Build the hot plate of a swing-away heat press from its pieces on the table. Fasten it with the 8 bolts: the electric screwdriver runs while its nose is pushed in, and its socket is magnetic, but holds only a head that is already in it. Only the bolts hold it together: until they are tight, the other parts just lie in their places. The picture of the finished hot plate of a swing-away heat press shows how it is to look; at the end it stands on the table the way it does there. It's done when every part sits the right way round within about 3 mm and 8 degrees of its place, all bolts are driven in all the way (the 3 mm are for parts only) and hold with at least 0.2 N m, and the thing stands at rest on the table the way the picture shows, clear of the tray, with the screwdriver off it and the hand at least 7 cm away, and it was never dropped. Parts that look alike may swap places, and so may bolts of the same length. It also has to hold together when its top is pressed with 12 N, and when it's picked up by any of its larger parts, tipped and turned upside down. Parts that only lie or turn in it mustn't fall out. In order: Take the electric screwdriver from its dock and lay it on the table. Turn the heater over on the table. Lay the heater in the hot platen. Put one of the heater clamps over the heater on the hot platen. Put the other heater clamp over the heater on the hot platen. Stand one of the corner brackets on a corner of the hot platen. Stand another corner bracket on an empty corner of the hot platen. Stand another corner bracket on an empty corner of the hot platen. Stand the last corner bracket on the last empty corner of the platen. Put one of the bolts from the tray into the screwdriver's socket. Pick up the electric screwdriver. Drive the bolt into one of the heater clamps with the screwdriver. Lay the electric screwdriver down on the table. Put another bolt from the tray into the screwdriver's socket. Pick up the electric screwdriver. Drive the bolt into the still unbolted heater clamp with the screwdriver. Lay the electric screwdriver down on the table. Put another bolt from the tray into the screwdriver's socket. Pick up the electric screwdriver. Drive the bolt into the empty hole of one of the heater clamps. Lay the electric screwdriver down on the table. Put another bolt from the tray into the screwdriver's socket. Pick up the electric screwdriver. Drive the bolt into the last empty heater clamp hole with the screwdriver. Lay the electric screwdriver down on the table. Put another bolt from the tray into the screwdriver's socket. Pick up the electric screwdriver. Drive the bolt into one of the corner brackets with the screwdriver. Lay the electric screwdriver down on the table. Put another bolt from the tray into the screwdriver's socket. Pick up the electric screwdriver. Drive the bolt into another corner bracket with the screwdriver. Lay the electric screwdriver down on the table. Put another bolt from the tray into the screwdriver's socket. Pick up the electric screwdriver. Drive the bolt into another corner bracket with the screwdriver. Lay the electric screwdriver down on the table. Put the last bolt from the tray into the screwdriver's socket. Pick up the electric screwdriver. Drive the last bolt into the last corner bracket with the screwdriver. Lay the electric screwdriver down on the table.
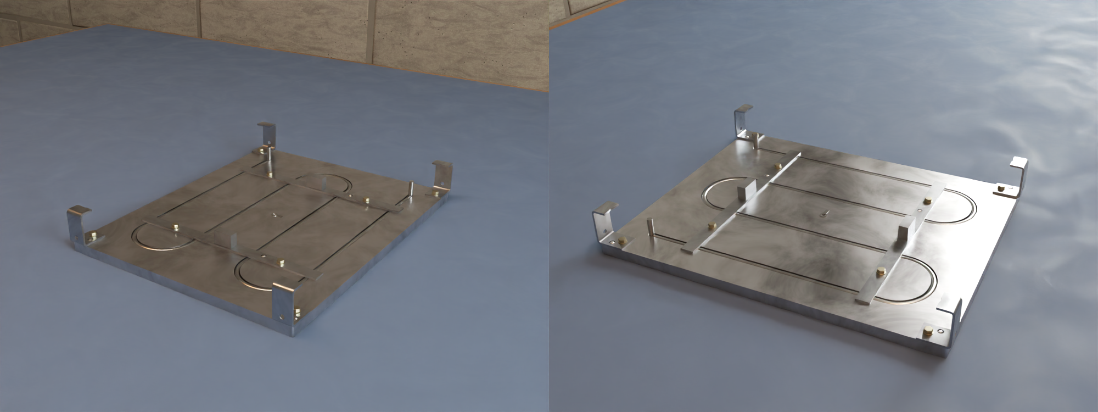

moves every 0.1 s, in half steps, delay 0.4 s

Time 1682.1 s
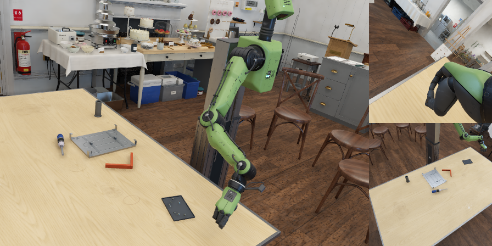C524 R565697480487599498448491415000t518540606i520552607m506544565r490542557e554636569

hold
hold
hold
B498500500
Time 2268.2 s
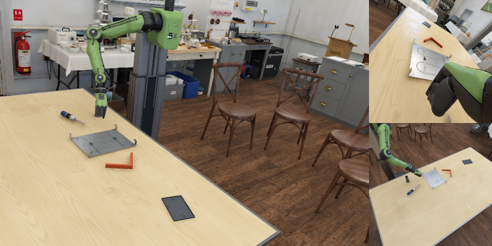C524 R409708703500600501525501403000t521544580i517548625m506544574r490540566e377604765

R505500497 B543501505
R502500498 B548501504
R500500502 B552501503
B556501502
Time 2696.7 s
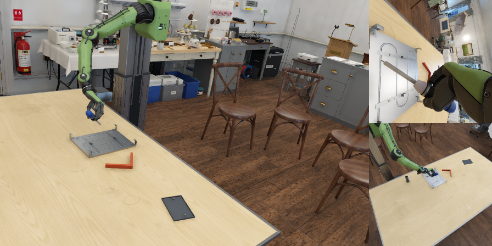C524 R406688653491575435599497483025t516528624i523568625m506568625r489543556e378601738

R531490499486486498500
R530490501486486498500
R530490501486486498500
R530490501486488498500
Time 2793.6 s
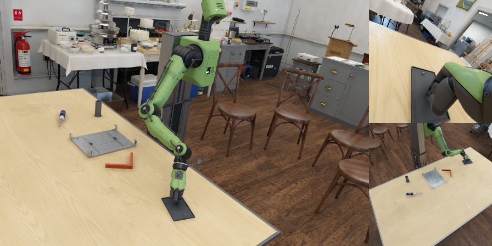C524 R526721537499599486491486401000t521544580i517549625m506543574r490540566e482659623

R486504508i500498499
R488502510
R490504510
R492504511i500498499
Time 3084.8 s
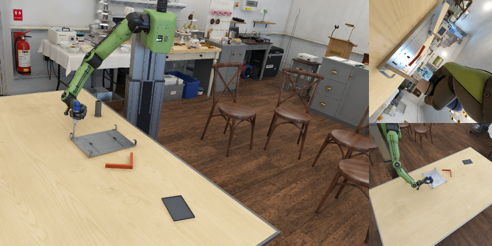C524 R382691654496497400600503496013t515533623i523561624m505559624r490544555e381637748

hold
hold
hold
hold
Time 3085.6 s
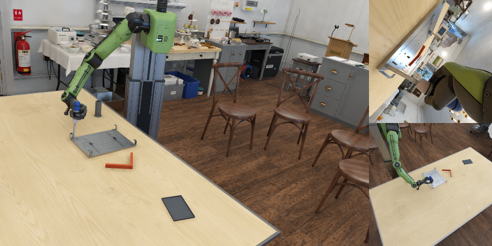C524 R382691654496497400600503496013t515533623i523561624m505559624r490544555e381637748

hold
hold
hold
Ri498483493
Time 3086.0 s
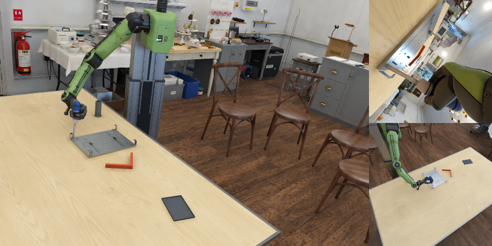C524 R382691654496497400600503496013t515533623i523561624m505559624r490544555e381637748

hold
Rt506533484i498484494m501492496
R498508498t506531486i498485494m501493496
R499502494t506529487i498486495m500494497
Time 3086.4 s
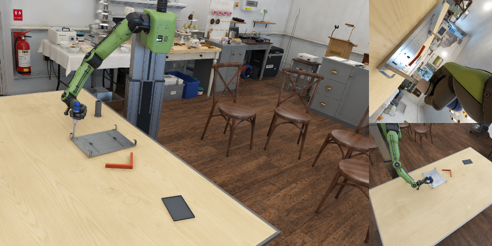C524 R382691654496497400600503496013t515533623i523561624m505559624r490544555e381637748

R498500487t506528488m499495497
R499500482504504499500t505527488i498487495
R501500480502504498500
R501498480502504498500t504525489
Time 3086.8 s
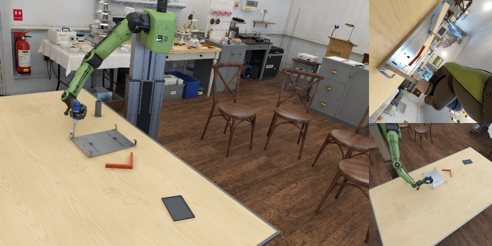C524 R382691653496497400600503496013t515533623i523561624m507559624r490544555e381637748

R503496484t504524490i499488496
R504494490t504523491
R503488496500498500500t503522491
R502484500498496500500
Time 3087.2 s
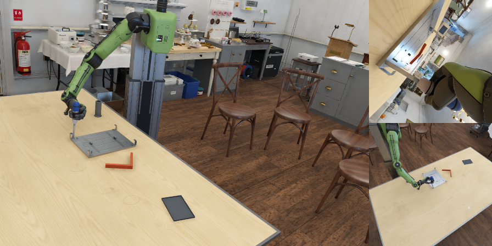C524 R381690650494498400600503494011t516535622i522561624m506560623r490544556e381637747

R503478505498492498500
R504480515502490498500t501521491i499485495m500492497
R501482518502488500500
R500486524500488500500
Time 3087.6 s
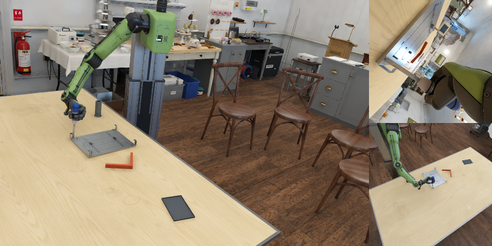C524 R381690648493499400600504493009t517536622i522561624m506560623r490544556e380637746

R500490524500490500500t500521491
R502494523500492500500
R502496514
R501498506500498500500
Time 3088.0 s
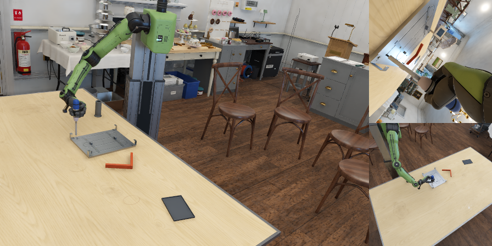C524 R382686650500500400600503500008t518537622i522561624m506559623r490544556e377634748

Rt499521491
hold
hold
hold
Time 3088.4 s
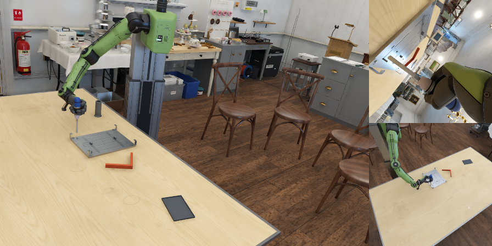C524 R382685654506499400600503506008t518537622i523561624m507559623r490544556e375632749

hold
hold
Rt499521492
hold
hold
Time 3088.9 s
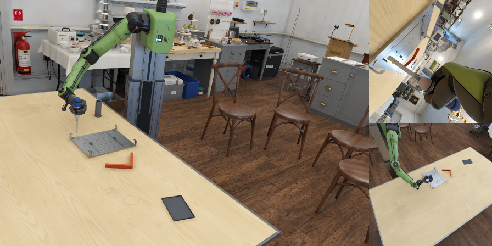C524 R382685654506499400600503506008t517537622i523561624m507559624r490544556e375632749

Rt499522491i499487495
Ri499487496
hold
hold
hold
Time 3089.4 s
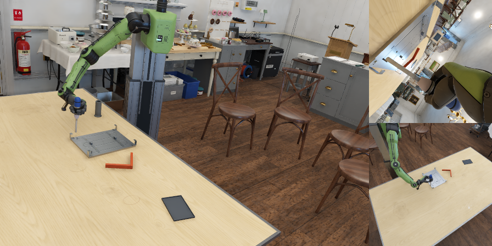C524 R382685654506499400600503506008t516537622i523560624m507559624r490544556e375632749

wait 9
Rt499522491
hold
hold
hold
hold
hold
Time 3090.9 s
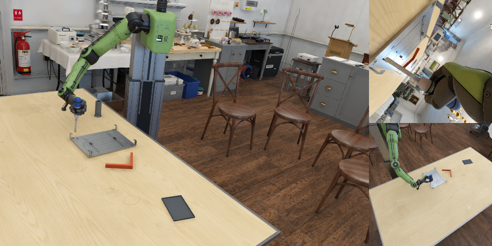C524 R382685654506499400600503506008t516537622i524560624m507559624r490544556e375632749

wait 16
R500492500500498500500
R500474500498490500500
R492458499502486500500
R474460500514488502500
R457474501527492507500
R451488504535498508500
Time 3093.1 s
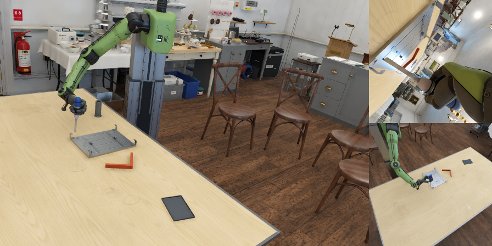C524 R382684654506499400600503506008t516536622i524560624m507559624r490544556e375632749

R454498506537504508500
R458508509537508506500
R459512513536512504500
R460516518536514504500
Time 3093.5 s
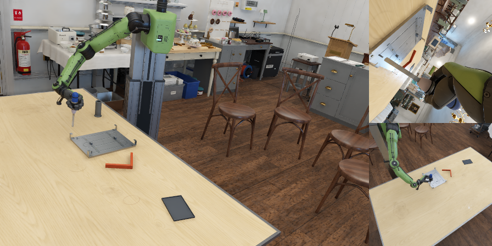C524 R378678654514509401599504515008t516536622i524560624m507559624r490544556e368623748

R462518520536516504500
R466520521534518502500
R468520521533520500500
R468520523531520499500
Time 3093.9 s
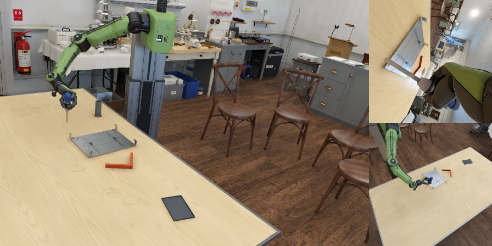C524 R368680656509535407599504511008t516536622i524560624m507559624r490544556e362612747

R468518523531522499500
R470518523531524499500
R471518526529526497500t500522491
R475518528527526497500
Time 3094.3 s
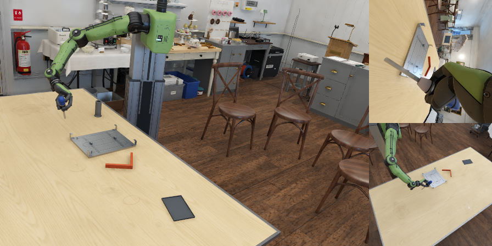C524 R360685661498557418600504500008t516536622i524560624m507559624r490544556e359606746

R477518528525528496500
R479518529525528496500
R479518529523530494500
R481518527521530494500
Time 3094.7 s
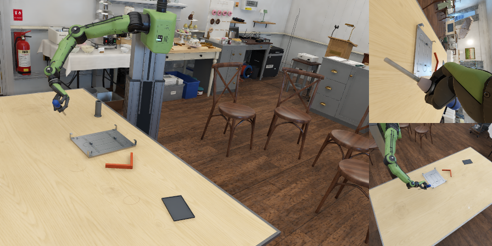C524 R353690666486573433599504484008t515536622i524560624m507559624r490544556e357601746

R483516526519532493500
R485516528519532493500
R487516528517534493500
R487516528517534495500
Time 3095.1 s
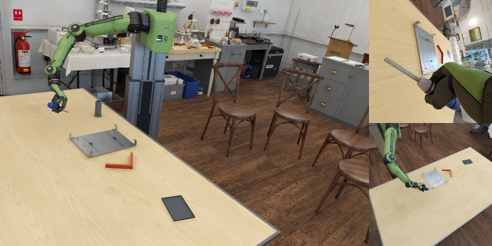C524 R348695673477584451593505465008t515536622i524560624m507559624r490544556e356598746

R487516528515534494500
R485514528514534492500
R487514526512534492500
R490512525512536492500
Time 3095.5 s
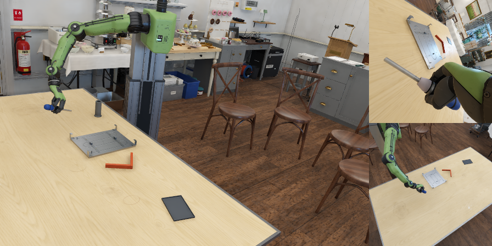C524 R345699679473591469583506444008t515536622i524559624m507559624r490544556e356597747

R490512523509536493500
R490512523507536493500t501522491
R490510521507534493500
R493508517505528493500
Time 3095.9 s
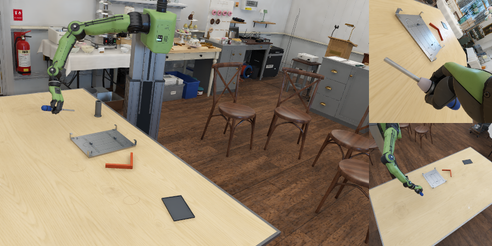C524 R342703686472595486567509426008t515536622i524559624m507559624r490544556e355597748

R496506511503520494500
R496506510501518496500
R498506510503518496500
R498504510503518496500
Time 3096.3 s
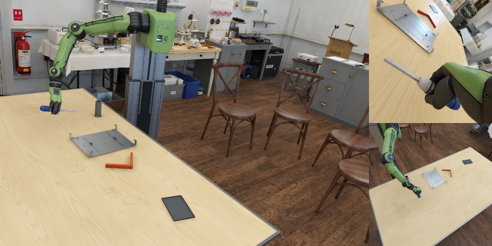C524 R340706691475597499546511412008t515536622i524559624m507559624r490544556e355597750

R496504510501518496500
R496504510501518496500
R497504508501518496500
R499504508501518496500
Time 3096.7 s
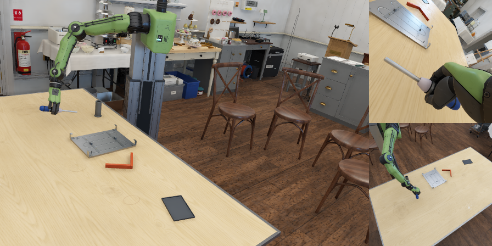C524 R339707694479598504533511406008t515536622i524559624m507559624r490544556e355597751

R499506508501518496500
R499506508501518496500
R499506508501520496500
R499506508499520496500
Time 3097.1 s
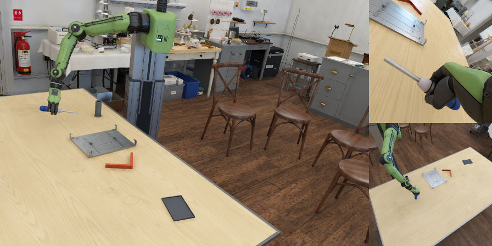C524 R338708696483598507521511403008t515536622i524559624m507559624r490544556e355598752

R498506510499518496500
R498506510498518498500
R499504508498518498500
R499504506499518496500
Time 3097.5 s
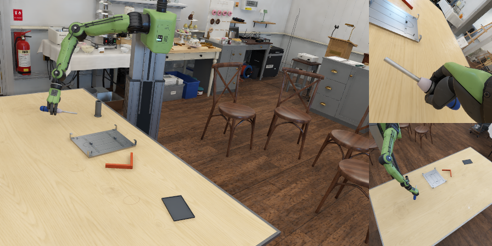C524 R338710698487599510508511401008t515536622i524559624m507559624r490544556e355599754

R499504504499518496500
R499504504499518496500
R502504502496518497500
R502504502496518497500i497487495
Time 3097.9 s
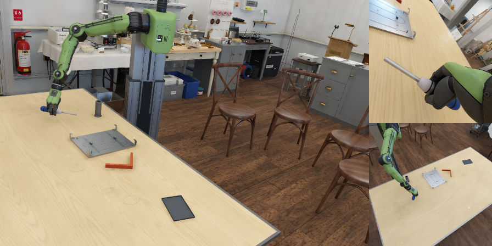C524 R338712700491599511495510401008t515536622i524559624m507559624r490544556e355600756

R502504502497518495500m499492496
R502504502497518495500i498488495
R502504500496516497500
R500500500498510498500
